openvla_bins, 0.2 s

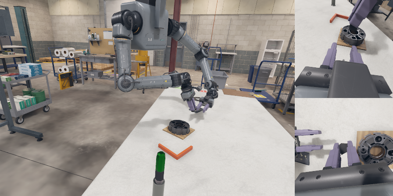R 297 63 1052, 36 89 28, -53 44 -72, 20. L 373 79 1122, -62 49 -61, -77 -24 59, 37. Base. Camera 549, 4 -94 -34

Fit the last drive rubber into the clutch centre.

107 134 129 118 104 123 31 128 128 128 128 128 128 99 128 128 128
